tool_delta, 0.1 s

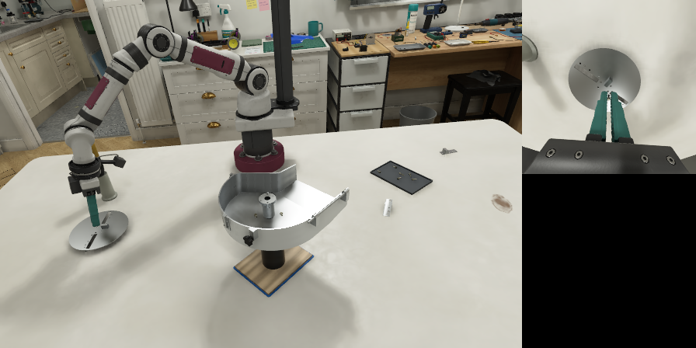R -492 562 678, -17 98 -11, 56 0 -83, 6. Camera 613, -5 56 83, 100 9 0

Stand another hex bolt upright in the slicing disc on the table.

R497497506501498501494
